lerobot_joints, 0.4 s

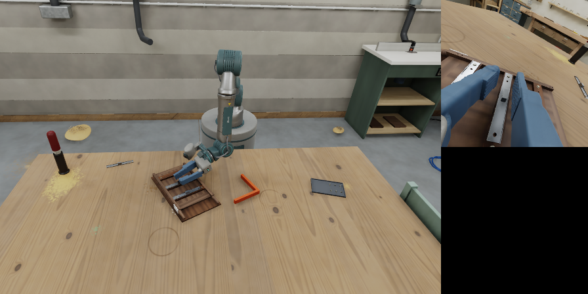R joints 12 41 127 -125 65 -15, 539 -300 822, 42 -85 -31, -88 -47 9, 26. Torso joints 55. Base. Camera 1525 -239 1654, -82 10 -56, 10 99 3
{"j1.pos": 12.3, "j2.pos": 41.3, "j3.pos": 126.9, "j4.pos": -125.1, "j5.pos": 65.3, "j6.pos": -15.4, "grip.pos": 29, "t1.pos": 54.6, "forward.pos": 0.0, "left.pos": 0.0, "turn_left.pos": 0.0}

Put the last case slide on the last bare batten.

{"j1.pos": 3.8, "j2.pos": 38.6, "j3.pos": 129.4, "j4.pos": -114.2, "j5.pos": 67.4, "j6.pos": -14.7, "grip.pos": 35, "t1.pos": 54.6, "forward.pos": 0.0, "left.pos": 0.1, "turn_left.pos": 0.0}
